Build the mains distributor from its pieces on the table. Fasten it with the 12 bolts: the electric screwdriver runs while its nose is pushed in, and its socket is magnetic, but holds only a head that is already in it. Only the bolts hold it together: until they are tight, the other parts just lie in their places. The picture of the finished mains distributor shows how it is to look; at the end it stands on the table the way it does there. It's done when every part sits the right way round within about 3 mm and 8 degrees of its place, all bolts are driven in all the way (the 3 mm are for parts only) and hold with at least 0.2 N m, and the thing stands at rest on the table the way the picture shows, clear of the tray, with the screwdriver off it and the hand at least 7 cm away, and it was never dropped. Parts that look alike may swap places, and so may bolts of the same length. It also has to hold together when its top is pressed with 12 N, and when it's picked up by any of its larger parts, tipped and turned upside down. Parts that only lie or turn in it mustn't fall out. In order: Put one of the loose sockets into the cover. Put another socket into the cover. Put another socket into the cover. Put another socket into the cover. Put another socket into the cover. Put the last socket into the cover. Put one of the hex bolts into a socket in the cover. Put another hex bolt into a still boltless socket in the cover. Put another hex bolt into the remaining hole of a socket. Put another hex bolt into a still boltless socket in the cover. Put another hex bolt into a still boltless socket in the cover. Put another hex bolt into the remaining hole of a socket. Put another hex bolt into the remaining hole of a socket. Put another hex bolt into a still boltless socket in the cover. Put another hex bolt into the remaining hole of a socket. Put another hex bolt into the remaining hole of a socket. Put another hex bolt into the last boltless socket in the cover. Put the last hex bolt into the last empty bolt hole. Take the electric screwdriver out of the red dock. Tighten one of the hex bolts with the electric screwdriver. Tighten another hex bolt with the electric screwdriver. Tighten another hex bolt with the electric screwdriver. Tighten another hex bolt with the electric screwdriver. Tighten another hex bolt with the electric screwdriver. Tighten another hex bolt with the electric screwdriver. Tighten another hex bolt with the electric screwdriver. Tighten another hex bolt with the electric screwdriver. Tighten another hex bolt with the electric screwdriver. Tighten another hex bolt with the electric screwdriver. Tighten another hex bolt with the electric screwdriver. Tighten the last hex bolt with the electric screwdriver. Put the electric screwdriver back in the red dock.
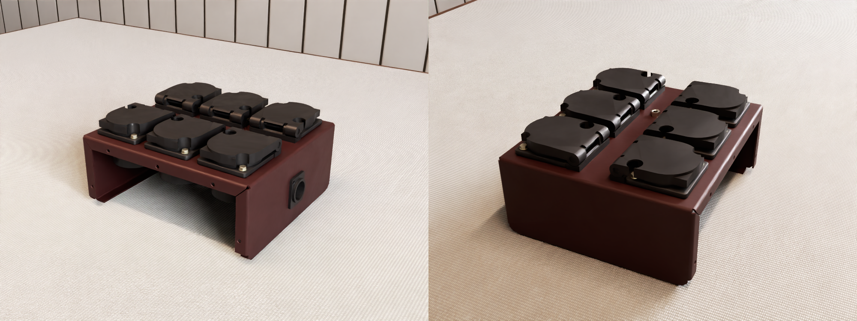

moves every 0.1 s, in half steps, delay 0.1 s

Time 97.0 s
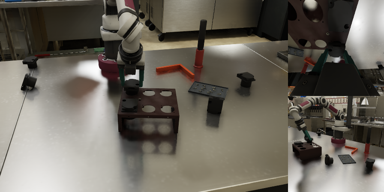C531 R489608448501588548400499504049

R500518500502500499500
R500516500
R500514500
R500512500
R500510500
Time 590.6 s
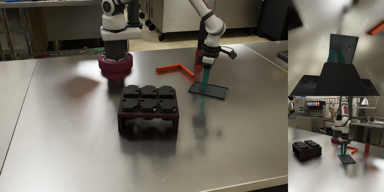C531 R561630483494600501536501593010

R501498502502480506500
hold
hold
R500500500500500500500
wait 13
R500502497500508500500
R500502497500520500500
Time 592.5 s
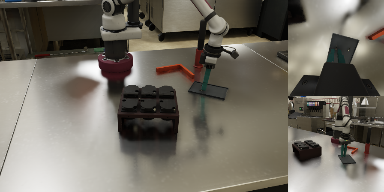C531 R561630484491600501528501596010

R499502498500526500500
R499502498500526500500
R499504498500526500500
R499504498500524500500
R500508500500516500500
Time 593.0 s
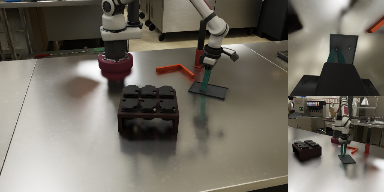C531 R561630483492600503549501587010

R502512499
R500510500
R500508500
hold
R500502500
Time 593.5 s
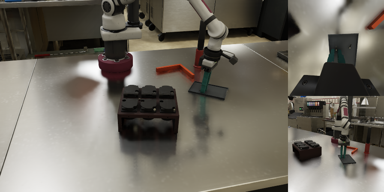C531 R561633483493600504553501585010

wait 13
R500502500500500500497
hold
hold
hold
hold
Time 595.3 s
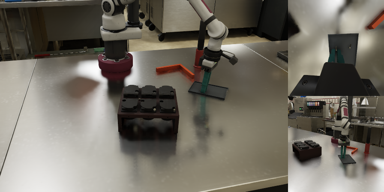C531 R561633483493600504553501585007

R500502500500500500497
hold
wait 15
R499498498
R496488495500500497500
R491474487500500494500
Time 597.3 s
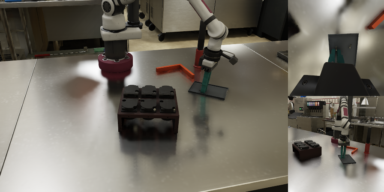C531 R560631482494600504553500585006

R484460472501500489500
R473454460500498482500
R461452446498496473500
R452452438495498467500
R448452434494500466500
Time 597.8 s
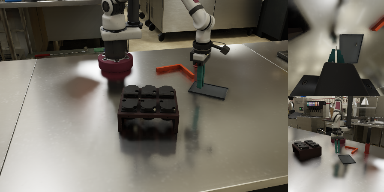C531 R552620471514599502551491586006

R445452431491500465500
R445452431487500466500
R445452431485502468500
R445454434484504469500
R444460435482504470500
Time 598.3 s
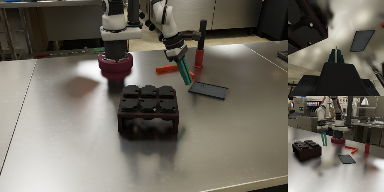C531 R537607453544589491548485586006

R443470438484504472500
R440476440482504473500
R439484442479506473500
R436490442478508474500
R432494440476510473500
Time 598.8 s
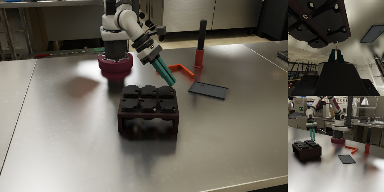C531 R519601436566570473549488586006

R430500441472510471500
R426506439469512471500
R425508438468514472500
R429510445468516475500
R438512456473516481500
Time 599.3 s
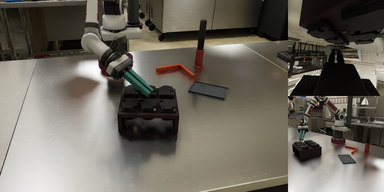C531 R501602422576544451556496583006

R455516470481514487500
R474516483488508492500
R489512494
R499508498
R501508502
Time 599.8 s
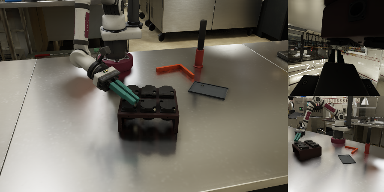C531 R494605418575533443561500579006

R501508502
R501504502
hold
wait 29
R500502500
R499504498
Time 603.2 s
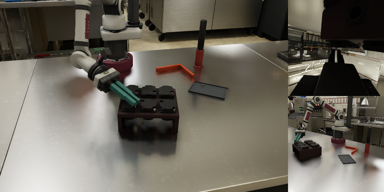C531 R494606418575534443561500579006

R499504498
R500506500
R500506500
hold
hold
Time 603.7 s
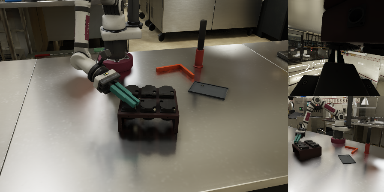C531 R494608418575533443561500580006

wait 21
R500500500500500500504
hold
hold
hold
hold
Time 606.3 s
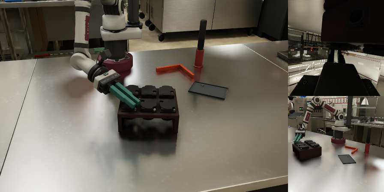C531 R494608418575534443561500579010

hold
hold
hold
hold
hold
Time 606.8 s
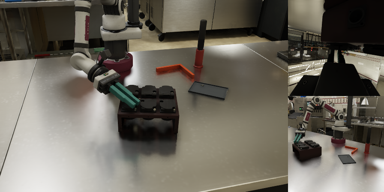C531 R494608418575534443561500579010

hold
hold
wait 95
R501498502497500500500
R504488507494496500500
R509478513487488501500
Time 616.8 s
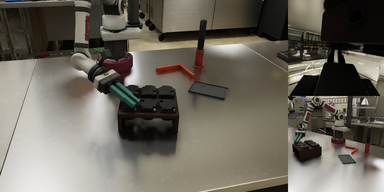C531 R495606419576532443559503581010

R514474519477480501500
R521472527469474501500
R527474535463466500500
R533476538456462501500
R535478541453460498500
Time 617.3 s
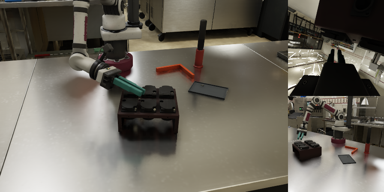C531 R502599427589517459535532588010

R537476542453460498500
R535480544453462498500
R534482545452462497500
R532484546452460497500
R531486545452462497500
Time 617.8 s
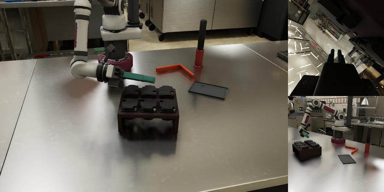C531 R510595438599504485509564576010

R529490546452462497500
R529492549454462495500
R529496549454462495500
R529498546454462492500
R527500546454462492500
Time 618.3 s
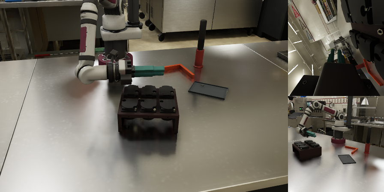C531 R518594451597501522490593537010

R527504546454462492500
R528506545454462492500
R527508543454462490500
R524512543455462488500
R521514543457462490500
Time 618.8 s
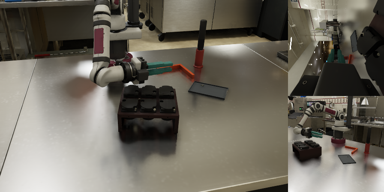C531 R525596463584510553494599492010

R521514540457462490500
R520514538455460488500
R521514537457460487500
R521516537457460487500
R523518536458460486500
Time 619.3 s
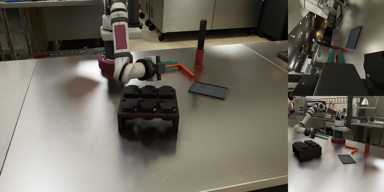C531 R530600472565525572512590457010

R523518533460460487500
R522520531461458486500
R521520530461458486500
R518520527460456484500
R517520525463456485500
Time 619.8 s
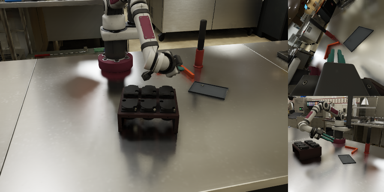C531 R536605480539547579544566439010

R517520522463456485500
R518520521464456483500
R520522520464456483500
R523522520466454485500
R523522517466454485500
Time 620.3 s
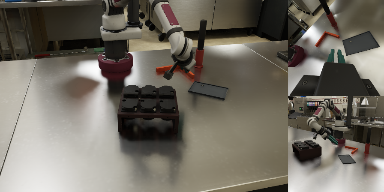C531 R542611486512570570579535451010

R523522514466454485500
R523522514467454483500
R525522513468452485500
R526522512468452485500
R528522510468452485500
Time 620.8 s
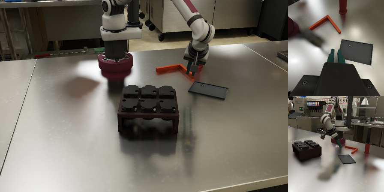C531 R548616489498586551597514480010

R528520510468452485500
R529518509468452485500
R531518508468452485500
R531518508468450485500
R531520508470450484500
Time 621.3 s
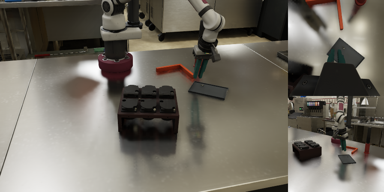C531 R556621491493597522597502524010

R531520508471452485500
R527522506477460488500
R524522506481468490500
R515524505488478492500
R510520505493488495500
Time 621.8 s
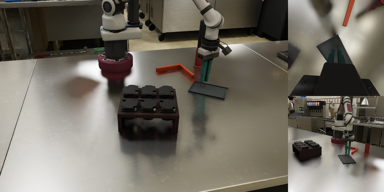C531 R563627493499600501583500555010

R504514502
R500508500499498498500
R500506500
R500504500
hold
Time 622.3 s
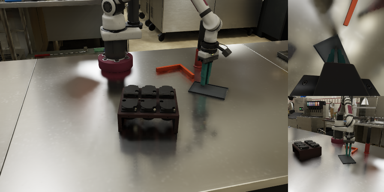C531 R564630493500600499582500558010

hold
R500502500
hold
R500500500
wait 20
R500500500501502502500
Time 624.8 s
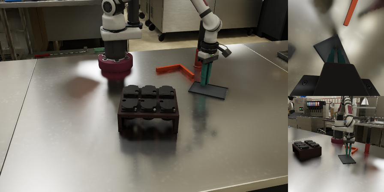C531 R564630493500600499582500557010

R499506498507506505500
R497512497515510508500
R499512498512508508500
R500510500
hold
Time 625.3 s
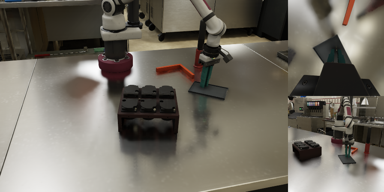C531 R563632493495600507585501553010

R500502500
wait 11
R500500500500500500497
hold
hold
hold
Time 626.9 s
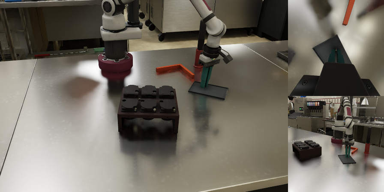C531 R563633493495600507585500553006

hold
R500500500500500500497
hold
hold
R500500500500500500508
hold
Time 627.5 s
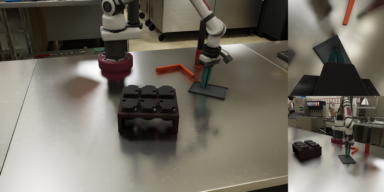C531 R563633493495600507585500553006

hold
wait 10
R497494500
R493480495498502501500
R483468483491508505500
R465460469484516509500
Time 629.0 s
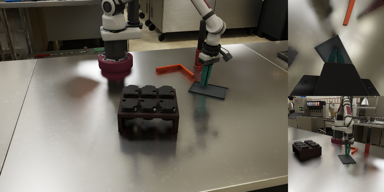C531 R562629492495600504586503551006

R449458454475524511500
R435456437466530516500
R426456430460536518500
R420452426456538517500
R417450426453538517500
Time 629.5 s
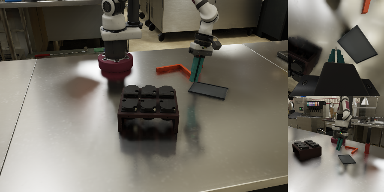C531 R544617476481596478595523521006

R413452424452538515500
R412454423452538515500
R409456423451538514500
R409460423450536512500
R413468424448536511500
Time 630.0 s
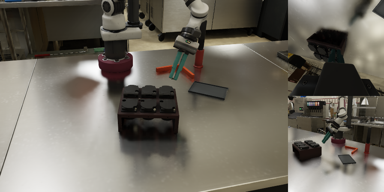C531 R521605456460578452591532476006

R415476426450536509500
R410482427448534508500
R407488427447532506500
R409494425449530505500
R417502432453528504500
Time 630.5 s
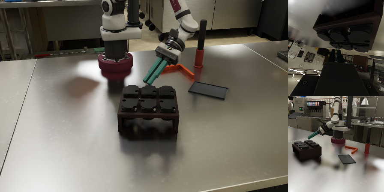C531 R495601434437547438575514435006

R426512442457522503500
R444518456466516503500
R464518471477510501500
R480516486487504501500
R490512495
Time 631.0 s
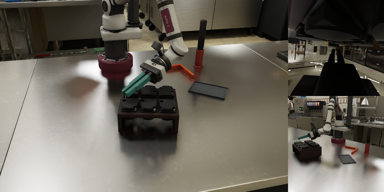C531 R484604426430533437567500426006

R497508500
R500506500
R500506500
R500504500
hold
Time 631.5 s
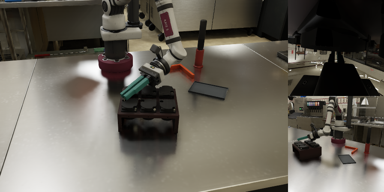C531 R484606426430533437567499426006

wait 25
R497504503500500497500
R497508505
R500510503
R500508500
hold
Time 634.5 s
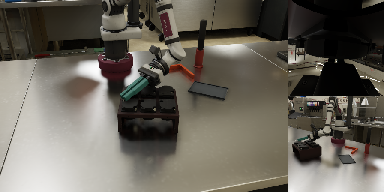C531 R483608426430533437567499426006

hold
hold
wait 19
R500500500500500500514
R500500500500500500504
hold
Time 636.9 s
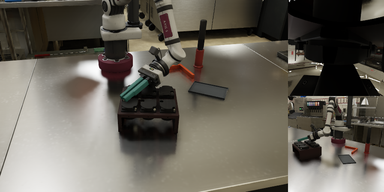C531 R483608426430534437567499426011

hold
hold
hold
hold
hold
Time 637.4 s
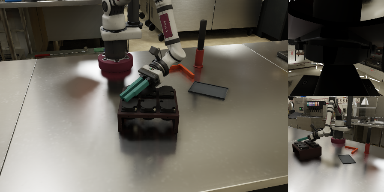C531 R483608426430534437567499426010

hold
hold
hold
hold
hold
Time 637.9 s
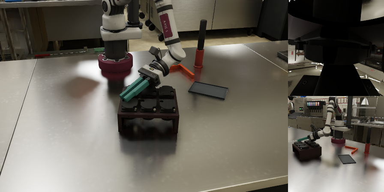C531 R483608426430534437567499426010

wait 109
R507494505502502499500
R517486514503504497540
R532480528509506495540
R544476541513510491540
R557478556519512486540
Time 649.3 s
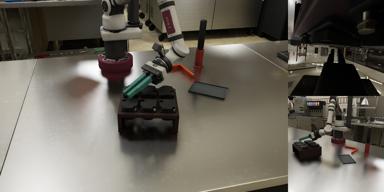C531 R488605430429538440564500424020

R572480570524512482540
R578484578527512476530
R576488582529512475500
R575488583529512472500
R573486585529510472500
